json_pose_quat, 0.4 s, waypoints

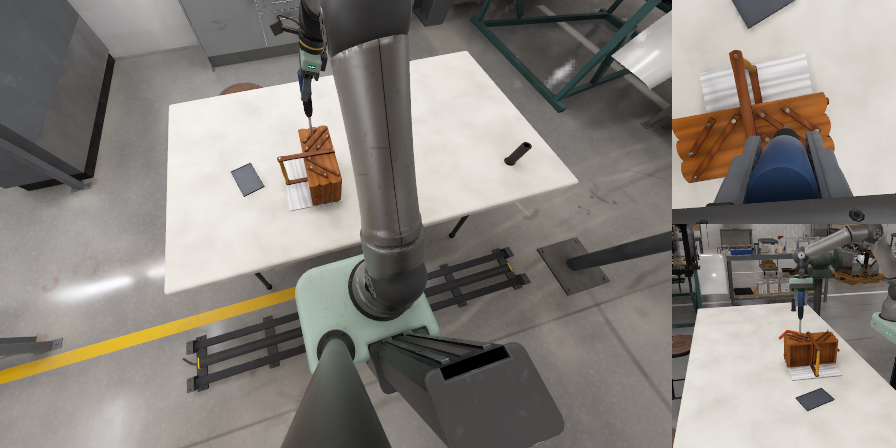R 627 49 355, 4 27 -96, 99 -16 -1, 34. Base. Camera -10 133 811, 39 -11 -92, -28 -96 0
{"arm": {"position": [0.627, 0.049, 0.355], "rotation": [0.090, -0.755, -0.641, -0.102], "gripper": 0.034}, "base": [0.000, 0.000, 0.000]}

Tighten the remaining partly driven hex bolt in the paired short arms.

{"arm": {"position": [0.651, 0.031, 0.354], "rotation": [0.090, -0.751, -0.646, -0.101], "gripper": 0.024}, "base": [0.000, 0.000, 0.001]}
